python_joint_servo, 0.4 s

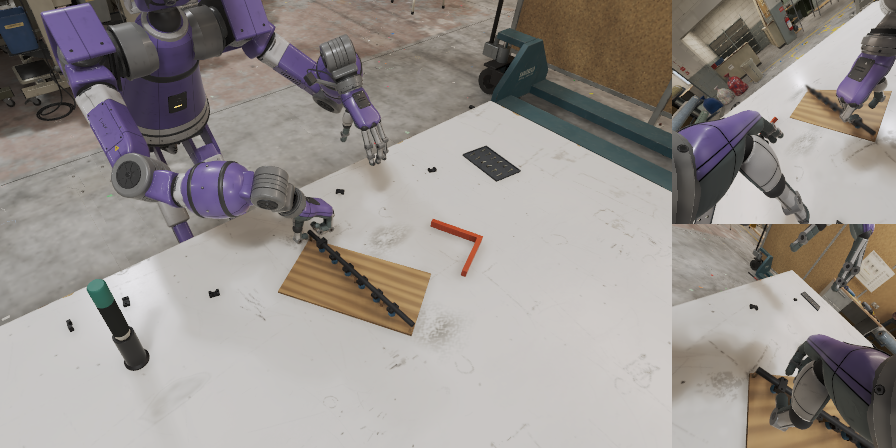R joints 89 7 -53 64 72 -74 -51, 576 72 822, 7 -2 -100, -2 100 -2, 18, tips 17 24 107, 17 70 108, 6 43 74, -10 40 66. L joints 62 40 -7 125 40 -107 27, 501 262 948, 0 0 -100, -100 0 0, 96, tips 15 12 123, 21 -106 124, 4 -106 125, -13 -107 122. Torso joints 369. Base. Camera 1214 -354 1596, -57 44 -69, 61 80 1
right.servo_j([1.561, 0.119, -0.923, 1.118, 1.261, -1.299, -0.893])
right.gripper.move(0.018)
right.move_thumb(0.017, 0.024, 0.107)
right.move_index(0.017, 0.070, 0.108)
right.move_middle(0.006, 0.043, 0.074)
right.move_ring(-0.010, 0.040, 0.066)
left.servo_j([1.075, 0.695, -0.120, 2.179, 0.703, -1.863, 0.479])
left.gripper.move(0.096)
left.move_thumb(0.015, 0.012, 0.123)
left.move_index(0.021, -0.106, 0.124)
left.move_middle(0.004, -0.106, 0.125)
left.move_ring(-0.013, -0.107, 0.122)
torso.move(0.369)
base.move(0.000, 0.000, 0.000)

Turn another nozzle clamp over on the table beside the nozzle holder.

right.servo_j([1.381, 0.459, -0.928, 1.787, 1.020, -1.234, -0.625])
right.gripper.move(0.019)
right.move_thumb(0.017, 0.023, 0.107)
right.move_middle(0.006, 0.044, 0.074)
left.servo_j([1.076, 0.695, -0.121, 2.180, 0.702, -1.864, 0.479])
